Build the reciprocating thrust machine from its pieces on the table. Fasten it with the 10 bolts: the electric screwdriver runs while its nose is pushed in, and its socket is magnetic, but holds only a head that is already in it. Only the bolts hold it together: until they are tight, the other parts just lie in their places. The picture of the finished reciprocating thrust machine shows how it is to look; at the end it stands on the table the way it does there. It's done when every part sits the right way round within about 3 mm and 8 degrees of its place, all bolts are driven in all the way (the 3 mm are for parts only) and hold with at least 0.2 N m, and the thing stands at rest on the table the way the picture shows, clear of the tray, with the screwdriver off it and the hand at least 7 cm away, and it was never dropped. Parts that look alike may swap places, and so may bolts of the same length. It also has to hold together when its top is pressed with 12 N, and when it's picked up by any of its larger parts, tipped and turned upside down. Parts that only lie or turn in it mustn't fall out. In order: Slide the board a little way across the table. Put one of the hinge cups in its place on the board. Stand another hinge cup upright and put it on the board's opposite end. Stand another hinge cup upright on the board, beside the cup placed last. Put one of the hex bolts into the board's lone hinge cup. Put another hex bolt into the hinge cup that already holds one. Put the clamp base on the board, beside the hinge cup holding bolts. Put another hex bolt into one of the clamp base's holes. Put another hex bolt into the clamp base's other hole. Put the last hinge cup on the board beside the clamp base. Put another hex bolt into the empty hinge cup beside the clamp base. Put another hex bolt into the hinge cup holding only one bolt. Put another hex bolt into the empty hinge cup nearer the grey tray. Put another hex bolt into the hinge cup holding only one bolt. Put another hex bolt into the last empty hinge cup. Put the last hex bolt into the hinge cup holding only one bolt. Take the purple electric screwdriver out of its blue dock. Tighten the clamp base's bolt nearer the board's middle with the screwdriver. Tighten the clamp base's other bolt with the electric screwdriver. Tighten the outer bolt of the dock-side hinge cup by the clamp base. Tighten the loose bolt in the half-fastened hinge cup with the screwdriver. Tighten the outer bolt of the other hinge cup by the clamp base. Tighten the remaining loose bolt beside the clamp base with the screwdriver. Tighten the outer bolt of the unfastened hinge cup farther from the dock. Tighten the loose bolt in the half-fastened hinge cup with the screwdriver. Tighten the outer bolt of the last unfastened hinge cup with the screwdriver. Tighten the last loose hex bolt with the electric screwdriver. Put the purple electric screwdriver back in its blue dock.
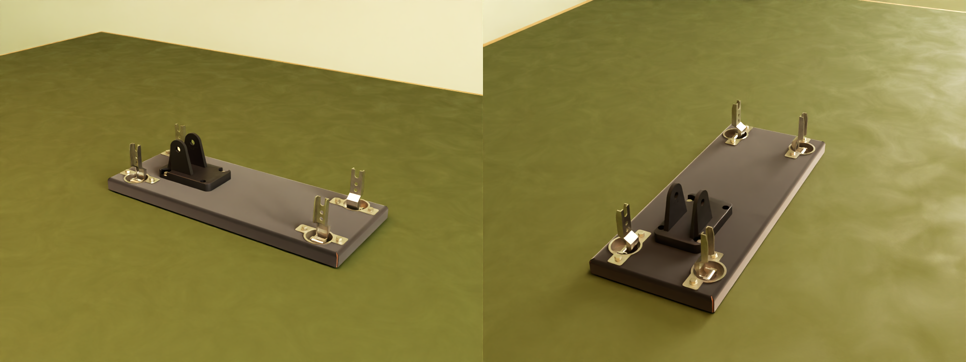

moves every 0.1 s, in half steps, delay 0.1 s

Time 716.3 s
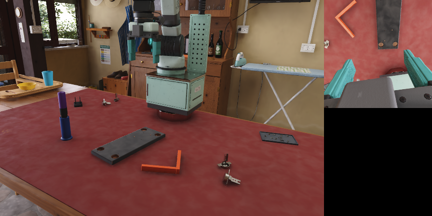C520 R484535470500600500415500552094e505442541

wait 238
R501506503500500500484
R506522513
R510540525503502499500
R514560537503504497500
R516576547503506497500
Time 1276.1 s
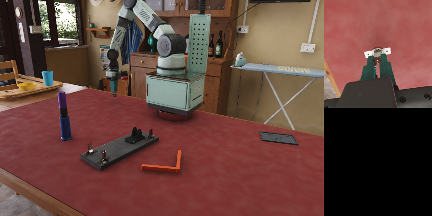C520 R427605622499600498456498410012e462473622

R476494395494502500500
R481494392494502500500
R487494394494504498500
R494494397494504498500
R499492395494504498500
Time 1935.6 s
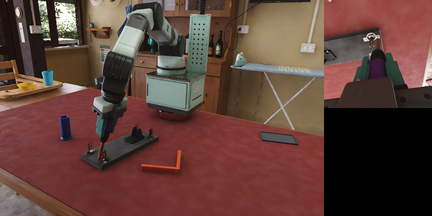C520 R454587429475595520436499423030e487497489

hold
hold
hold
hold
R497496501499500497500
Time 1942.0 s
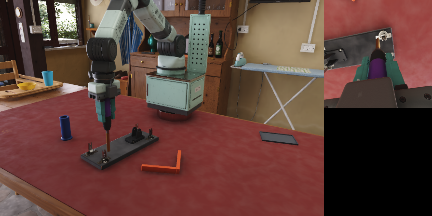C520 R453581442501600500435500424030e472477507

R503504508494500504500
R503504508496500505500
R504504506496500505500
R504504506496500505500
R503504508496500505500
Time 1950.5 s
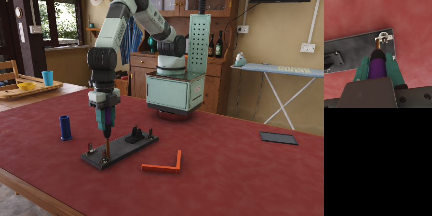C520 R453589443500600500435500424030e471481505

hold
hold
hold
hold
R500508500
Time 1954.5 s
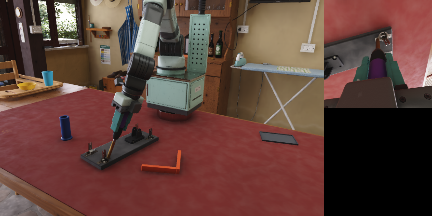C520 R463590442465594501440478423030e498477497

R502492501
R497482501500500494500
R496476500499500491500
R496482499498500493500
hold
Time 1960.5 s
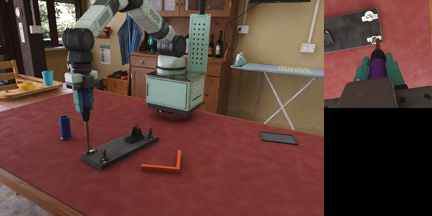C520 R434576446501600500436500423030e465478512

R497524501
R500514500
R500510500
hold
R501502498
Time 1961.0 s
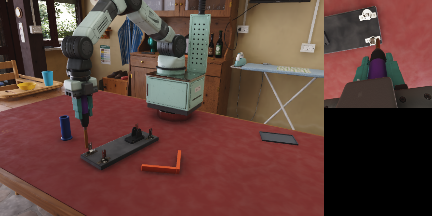C520 R433581446501600500436500423030e464481511

hold
R500500500
hold
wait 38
R499500504498500499500
R496500505496500499500
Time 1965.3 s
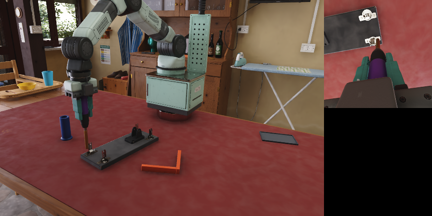C520 R433581446501600500436500423030e463482510

R495500507495500496500
R495502507495500496500
R495504509494500498500
R495502509493500497500
R495502509493500495500
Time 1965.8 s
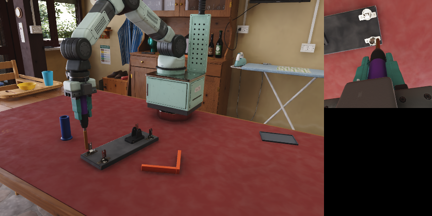C520 R432582448503600495436498423030e461481513

R495502509495500496500
R495502507494500498500
R493500506494500498500
R495502507495500496500
R495502509495500496500
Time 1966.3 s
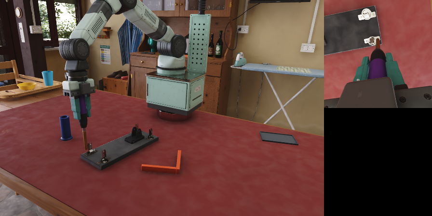C520 R430583450506599490436496424030e458480517

R495504509494500498500
R495504507494498498500
R495504507495498496500
R495502507495500496500
R495504507494500498500
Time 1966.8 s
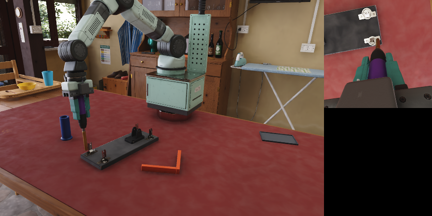C520 R429584452509598485436494423030e455480521

R495506507494500498500
R496508505
R497508503
R500508500
R501506498
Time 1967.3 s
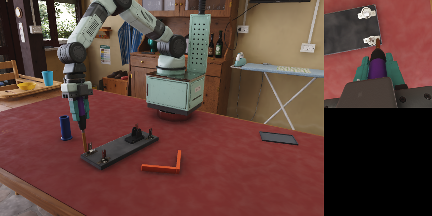C520 R428587453511598482436493424030e452481523

R501506498
hold
R500502500
R500502500
R499502502
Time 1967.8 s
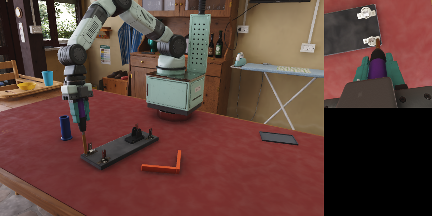C520 R428588453511598482436493423030e452482522

R499502504
hold
R499504504
hold
R499504502
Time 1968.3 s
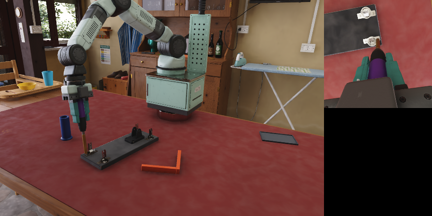C520 R428588453511598481436492424030e451482523

R500504500
R501504498
R503502497
R505502493504500501500
R505500491506500502500
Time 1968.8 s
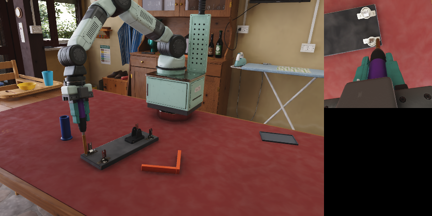C520 R428588453511598482436493424030e452482522

R506500490505500504500
R506500490505500504500
R506500490506500502500
R506500490506500502500
R506500490505500504500
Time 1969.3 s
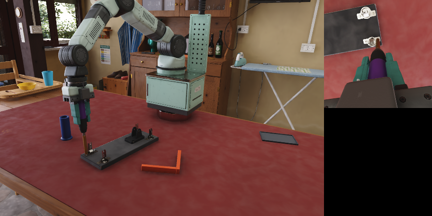C520 R430588450507599490436496423030e456483516

R506500490507500505500
R505500491505500504500
R504500491506500502500
R504500491507500503500
R505500491507500505500
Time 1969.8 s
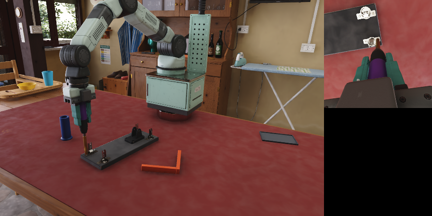C520 R431588448503600496436499423030e459484512

R505500493507500505500
hold
R500502500
hold
hold
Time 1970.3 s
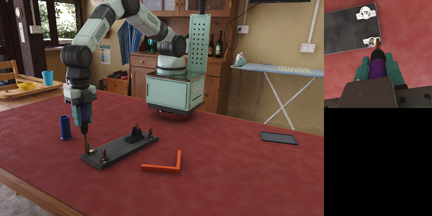C520 R432588447501600500436500423030e462485509

hold
hold
hold
hold
hold
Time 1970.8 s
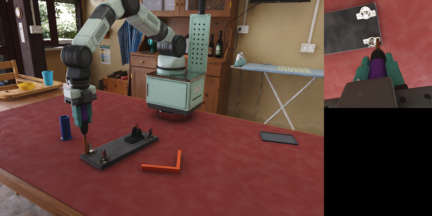C520 R432588447501600500436500423030e462485509

hold
hold
hold
hold
hold
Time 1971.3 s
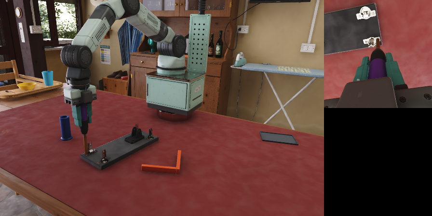C520 R432588447501600500436500423030e462485509

hold
hold
hold
hold
hold
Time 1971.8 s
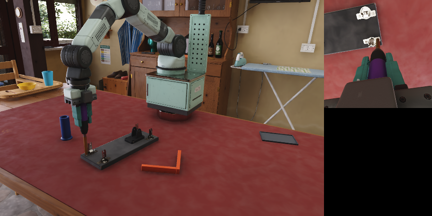C520 R432588447501600500436500423030e462485509

hold
hold
hold
hold
hold
hold
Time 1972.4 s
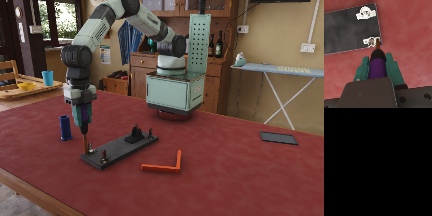C520 R432588447501600500436500423030e462485509

hold
hold
hold
hold
hold
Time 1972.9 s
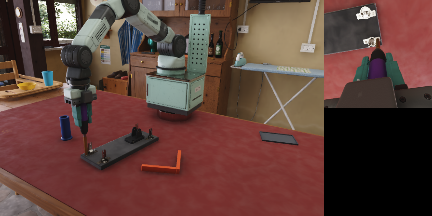C520 R432588447501600500436500423030e462485509

R500506500
hold
R500506500
hold
R500506500
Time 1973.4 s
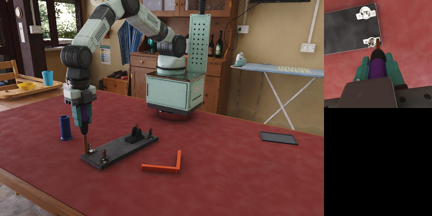C520 R432588447501600500436500423030e462485509

hold
R499508502
hold
hold
R500506500
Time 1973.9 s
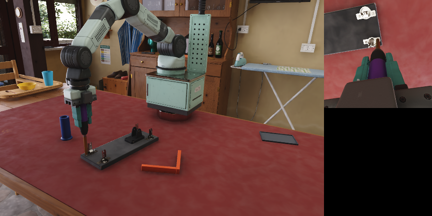C520 R432588447501600500436500423030e461486509

hold
hold
hold
hold
hold
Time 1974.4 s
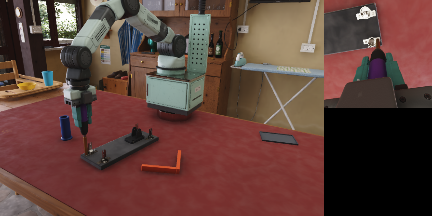C520 R432588447501600500436501423030e461486509

R500508500
hold
hold
hold
hold
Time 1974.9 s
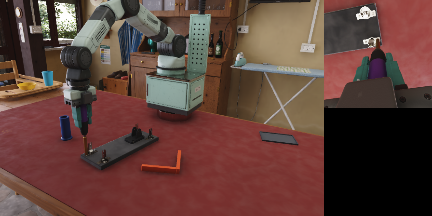C520 R432589447501600500436501423030e461486509

hold
R499508502
hold
hold
hold
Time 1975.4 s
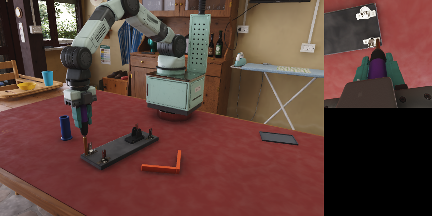C520 R432589447501600500436501423030e461486509

hold
hold
R500508500
hold
hold
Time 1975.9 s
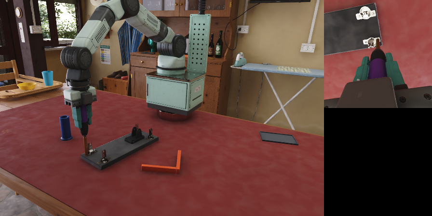C520 R432589447501600500436501423030e461486509

hold
hold
hold
R499508502
hold
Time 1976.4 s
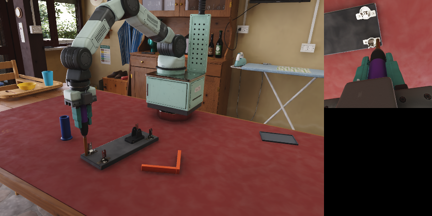C520 R432589447501600500436501423030e461486509

hold
R500506500
hold
hold
hold
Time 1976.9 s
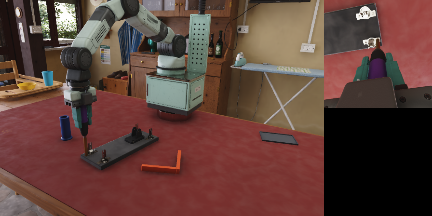C520 R432589447501600500437501423030e461486509

hold
hold
hold
Re492506503
hold
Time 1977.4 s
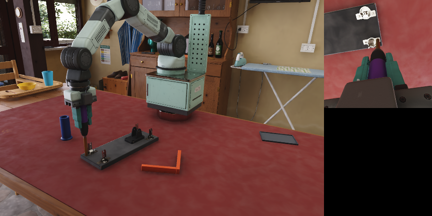C520 R432589447501600500437501423030e461486509

hold
hold
hold
hold
hold
R495506502500500496500
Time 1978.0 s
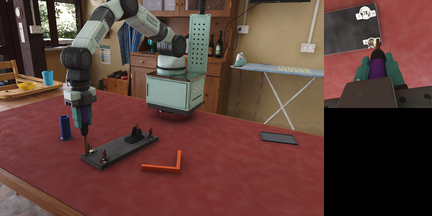C520 R432589447501600500436501423030e460487509

R484502502499500487500
R473502503499502476500
R468506501500502472500
R468508501498500471500
R468508501498500471500
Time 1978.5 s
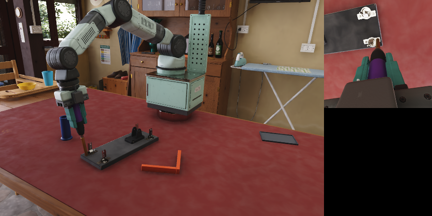C520 R427589447517599500437510423030e452495512

R471508502497500473500
R478506500497500480500
R485502501499500487500
R492496499
R500488500499500502500
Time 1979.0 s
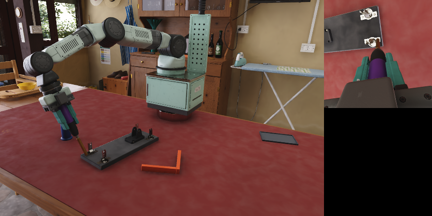C520 R420591448538593498441523423030e446514511

R504478500501500509500
R504480500500500511500
R503488499
hold
hold
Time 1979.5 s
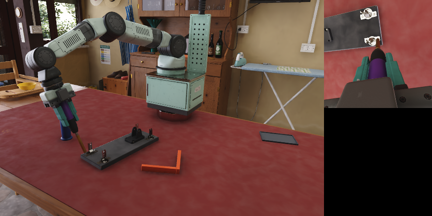C520 R421587448533594498440520423030e447507512

hold
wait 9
R502496501
R509486499501500509500
R518472498502500518500
R529456498502500529500
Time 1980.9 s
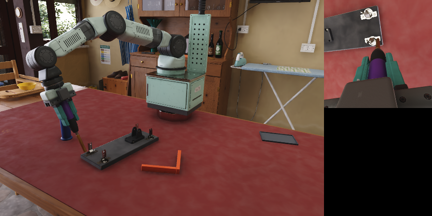C520 R422587448531595499439519423030e447505513

R532450501501500532500
R537446503502500535500
R541454509503500531500
R552472522502500518500
R552492533
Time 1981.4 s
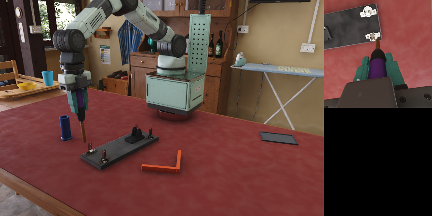C520 R431575448503600500436502423030e461480514

R536516529
R520530514
R509530505
R501522503
R499514502
